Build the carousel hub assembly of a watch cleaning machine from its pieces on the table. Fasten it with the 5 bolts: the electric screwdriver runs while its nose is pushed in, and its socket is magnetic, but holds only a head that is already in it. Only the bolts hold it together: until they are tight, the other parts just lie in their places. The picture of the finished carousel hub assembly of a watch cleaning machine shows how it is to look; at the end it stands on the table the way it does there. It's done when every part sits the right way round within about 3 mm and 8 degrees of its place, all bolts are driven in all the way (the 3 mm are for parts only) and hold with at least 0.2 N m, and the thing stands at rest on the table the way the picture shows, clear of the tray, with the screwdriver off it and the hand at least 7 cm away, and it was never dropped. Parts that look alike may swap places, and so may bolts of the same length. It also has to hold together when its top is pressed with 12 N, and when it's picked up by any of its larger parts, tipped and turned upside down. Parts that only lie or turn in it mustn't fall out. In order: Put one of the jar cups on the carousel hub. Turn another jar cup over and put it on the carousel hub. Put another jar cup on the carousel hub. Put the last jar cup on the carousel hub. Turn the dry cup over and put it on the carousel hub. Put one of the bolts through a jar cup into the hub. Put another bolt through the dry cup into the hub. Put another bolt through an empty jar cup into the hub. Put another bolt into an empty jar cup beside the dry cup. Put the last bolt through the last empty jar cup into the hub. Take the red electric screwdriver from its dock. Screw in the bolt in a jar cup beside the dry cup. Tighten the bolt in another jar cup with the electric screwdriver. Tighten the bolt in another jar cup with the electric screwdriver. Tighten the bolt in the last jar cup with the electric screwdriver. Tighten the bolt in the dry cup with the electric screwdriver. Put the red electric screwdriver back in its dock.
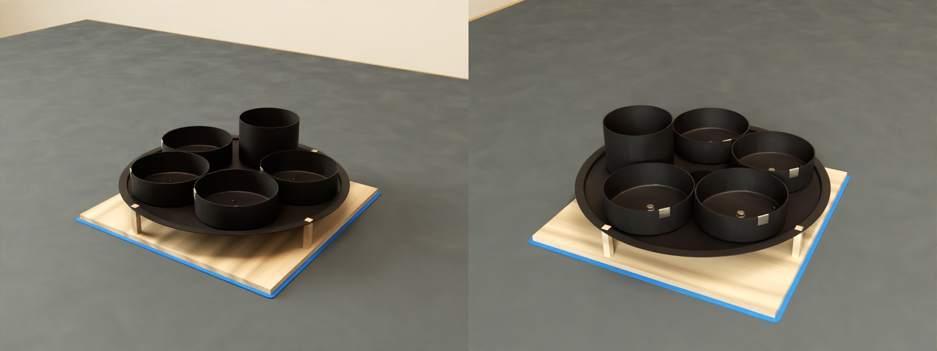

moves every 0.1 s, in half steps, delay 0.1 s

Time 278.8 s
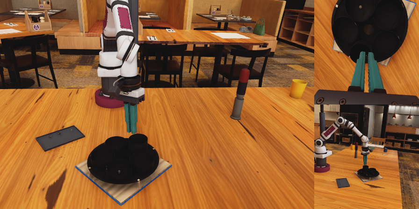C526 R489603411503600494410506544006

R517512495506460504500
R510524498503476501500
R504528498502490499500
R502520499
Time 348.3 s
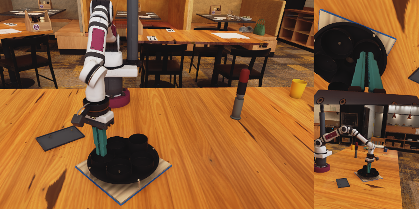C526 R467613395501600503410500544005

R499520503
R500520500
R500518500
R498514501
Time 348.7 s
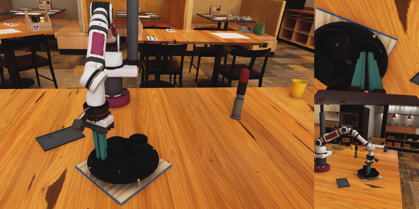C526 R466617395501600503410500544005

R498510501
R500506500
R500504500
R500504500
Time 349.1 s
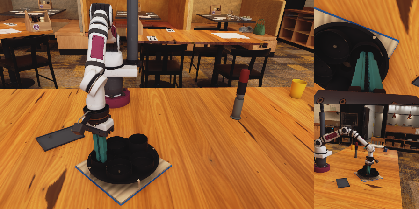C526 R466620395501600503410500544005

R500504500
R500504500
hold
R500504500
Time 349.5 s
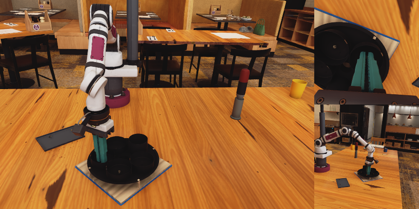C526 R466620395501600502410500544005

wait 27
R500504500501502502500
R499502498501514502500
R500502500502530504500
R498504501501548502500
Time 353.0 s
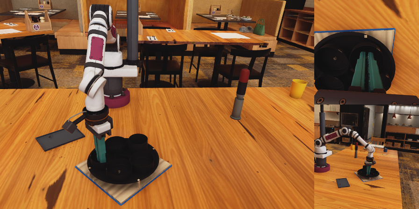C526 R466620396502600503441498580005

R500502504500592500500
R500502504501588502500
R500502504503586501500
R502502504502584499500
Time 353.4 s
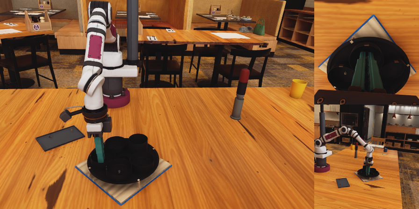C526 R466620396504600501504498600005

R502502504500586500500
R502502504500592500500
R503502503500596500500
R503502503502600499500
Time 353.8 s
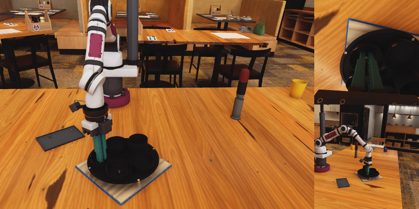C526 R466620397504600499563498578005

R505502502502600499500
R504502500500594500500
R504502500500588500500
R504502498500586500500
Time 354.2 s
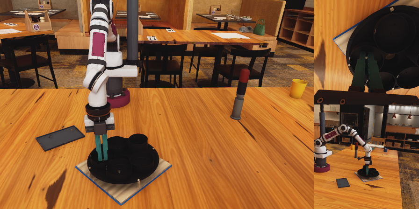C526 R467620398503600497599498517005

R504502498500584500500
R504502498499584498500
R503502497499588498500
R503502497500596500500
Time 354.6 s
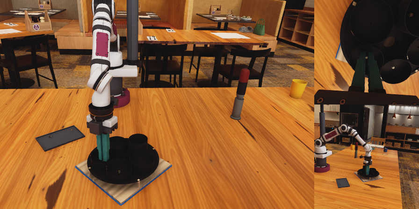C526 R468620398501600496589498455005

R502502495500600500500
R502504495498598501500
R502504495498596501500
R500504496497590499500
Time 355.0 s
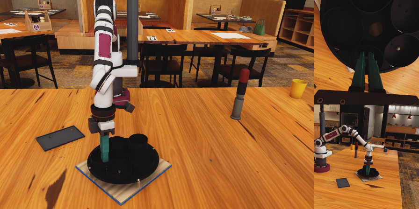C526 R468620397498600497538498408005

R500504496497586499500
R500504496500584500500
R500504496500584500500
R500504496498588501500
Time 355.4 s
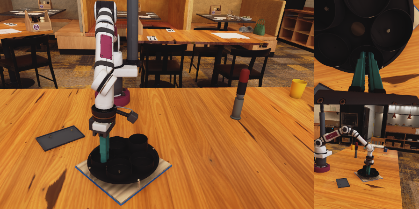C526 R468620396496600499475498403005

R498504496498592501500
R498504496497596499500
R498504496497596499500
R497504497500586500500
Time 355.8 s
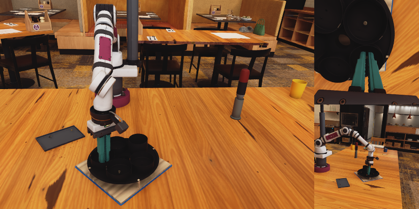C526 R468620395497600501420498440005

R497504499500572500500
R497504499498556501500
R497504499498540501500
R500504500500522500500
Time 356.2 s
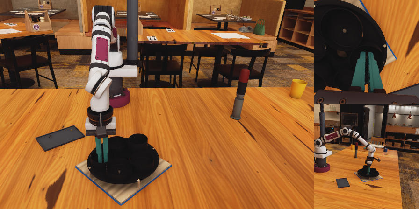C526 R467620395498600503400498490005

hold
hold
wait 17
R500504500500498500514
R500504500500498500508
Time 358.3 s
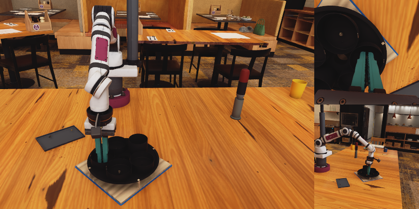C526 R467620395498600503400498500005

hold
hold
hold
hold
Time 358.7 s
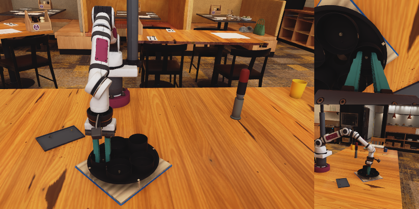C526 R467621395498600503400498500019

hold
hold
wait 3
R500498500
R500494500
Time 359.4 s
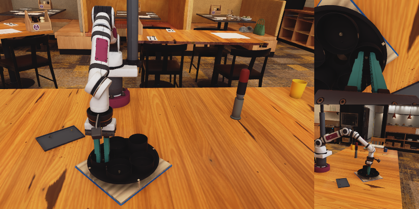C526 R467621395498600503400498500013

R500490500
R500488500
R500490500
R500494500
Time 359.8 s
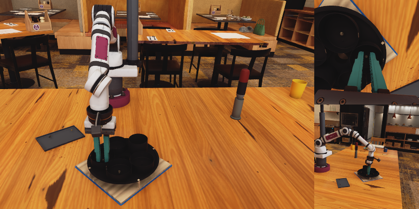C526 R467619395498600503400498500013

R500496500
hold
hold
hold
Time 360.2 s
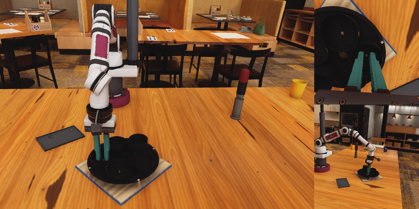C526 R467618395498600503400498500013

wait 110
R500486500
R497468499
R493466503501490497500
R489474509503476497500
R476484519504462494500
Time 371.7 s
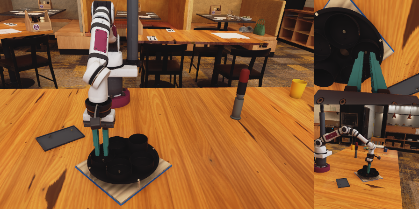C526 R466613395499600503400499497013

R460490529505450491500
R453494536506442489500
R450496540504438489500
R448496541503436488500
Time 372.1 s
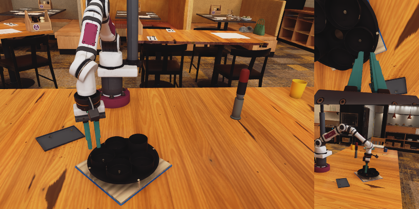C526 R459611401503600506407505463013

R446496541503436488500
R445496539503436488500
R445498539503436488500
R446502541502436486500
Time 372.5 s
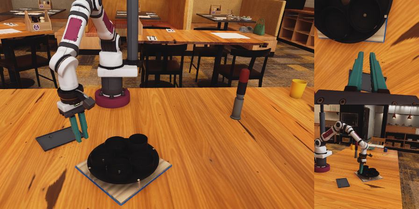C526 R448610409508599509435512425013

R446504541500436485500
R448504541500436485500
R448506541500438485500
R448510541499438483500
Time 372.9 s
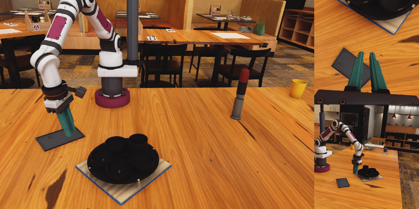C526 R436610417513598514478516404013

R446512541496436482500
R446512541496436482500
R447512539496438482500
R449514538496440480500
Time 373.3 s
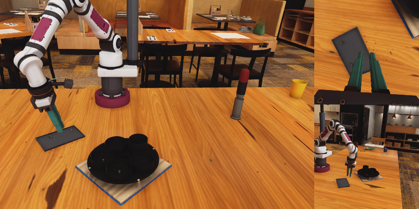C526 R425612426518597518525514404013

R451516537494440481500
R457516532493448484500
R465514524494458487500
R479518516498472490500
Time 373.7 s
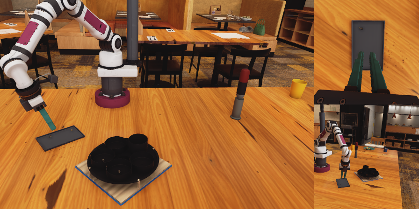C526 R414616433523595523564503423013

R489522509500484496500
R496518502500494500500
R497510499
hold
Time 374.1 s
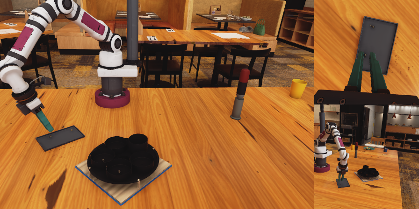C526 R411620436524594525574499433013

R500500500
hold
hold
hold
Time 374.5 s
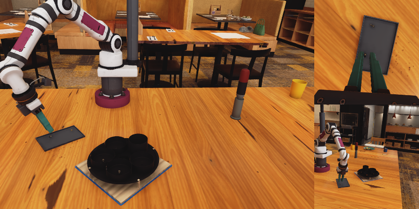C526 R411620436524594525574499433013

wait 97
R500502500
R501508502
R500514504
R500520504
R500522504
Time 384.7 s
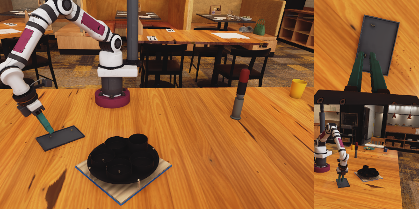C526 R411621436524594525574499433013

R499520503
R498516501
R500512500
R500510500
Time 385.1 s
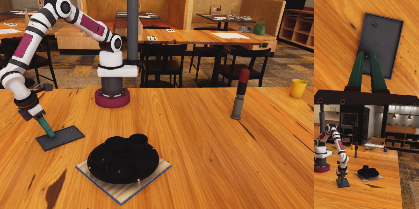C526 R411626437524594525574499433013

hold
R500502500
R501500502500502500487
hold
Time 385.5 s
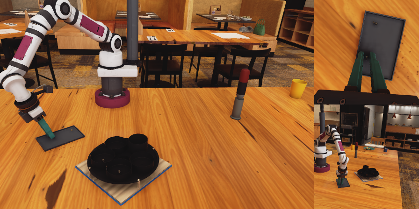C526 R411627437524594525574499433013

R500500500
hold
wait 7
R500498500
R500492500
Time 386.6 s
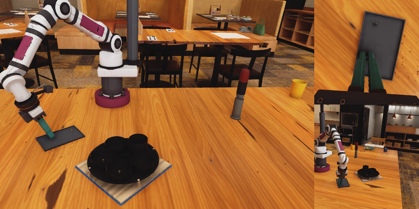C526 R411627437524594525573499432006

R500488500500508500500
R500490500500520500500
R502494499499532498500
R502496499499540498500
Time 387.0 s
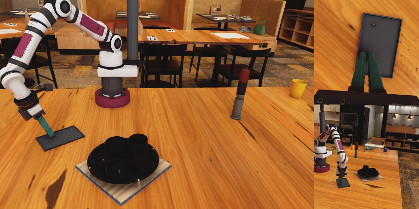C526 R411625437525594523568499427006

R502498499500544500500
R502502499500546500500
R502506499500542500500
R500506500500532500500
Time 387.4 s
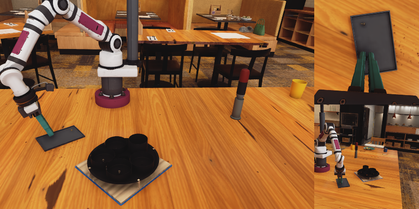C526 R411625436532594514542499409006

R500506500500520500500
R500508500500510500500
R500508500500504500515
R500504500500500500507
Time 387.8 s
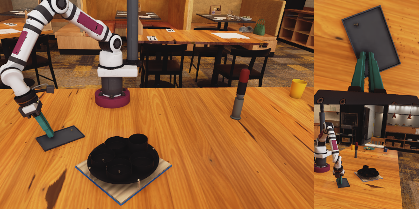C526 R411626436534594508526499403006

hold
hold
hold
hold
hold
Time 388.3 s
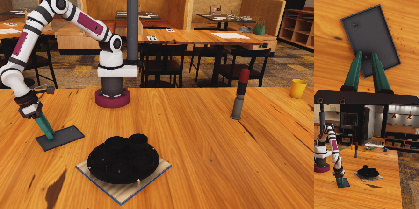C526 R412627436534594508526499403021

hold
hold
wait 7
R500494500
R498478501498498501500
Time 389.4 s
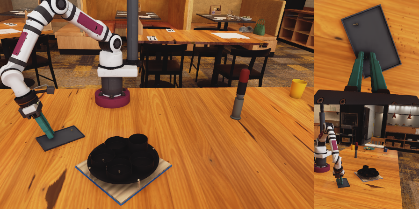C526 R411627436534594508526499403013

R497470499497494503500
R497478499492482508500
R499488498488468512500
R500494500484456518500
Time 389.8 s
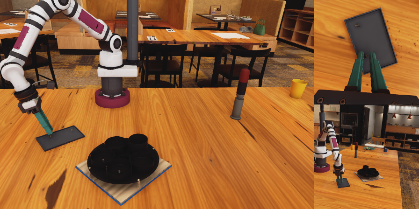C526 R411622436530595507532497405013

R502496499482448523500
R503496501483444527500
R504498500486442528500
R505498502490440526500
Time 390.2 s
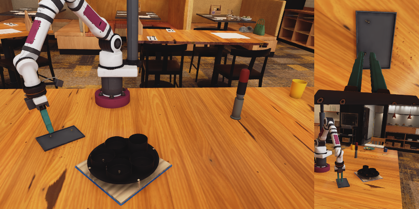C526 R411621436513599503564494424013

R505498502492440527500
R505500502496440530500
R505500502499442531500
R506498499502446530500
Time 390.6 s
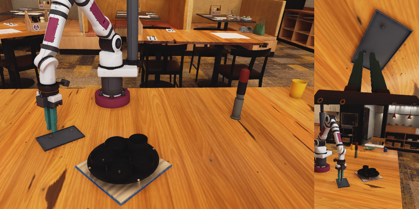C526 R412621437491600497591507459013

R506500499505450526500
R504500500507452525500
R503498503508454527500
R505498502509452531500
